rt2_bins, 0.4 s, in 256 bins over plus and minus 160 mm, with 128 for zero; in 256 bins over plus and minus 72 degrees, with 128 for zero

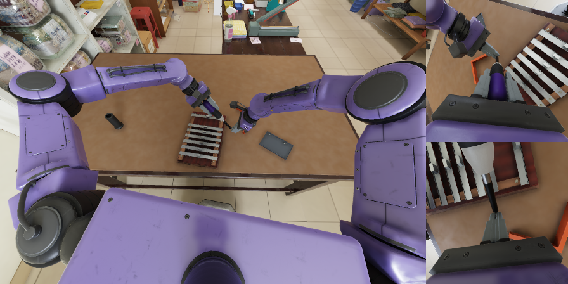R 530 -21 56, 2 38 -92, 100 -5 0, 2. L 538 94 170, -2 -63 -77, -49 68 -54, 31. Base. Camera 114 12 664, 47 9 -88, 19 -98 0

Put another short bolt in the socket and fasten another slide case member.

0 128 128 128 128 128 128 255 128 127 128 135 89 78 198 128 128 128
